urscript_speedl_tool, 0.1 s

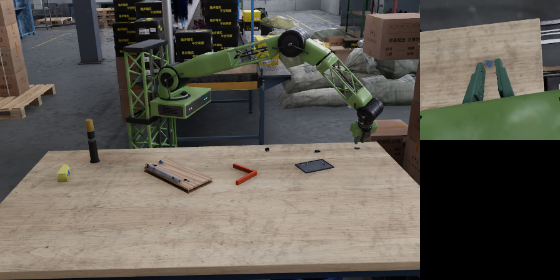R 710 806 1959, 4 85 52, 99 -11 11, 22. Base. Camera 845, -1 37 93, 100 3 0

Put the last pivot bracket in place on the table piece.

speedl(in_tool([-0.003, -0.004, 0.011, -0.18, 0.52, 0.43]), a=5)
rq_move(201)
set_base([0.000, 0.000, 0.00])
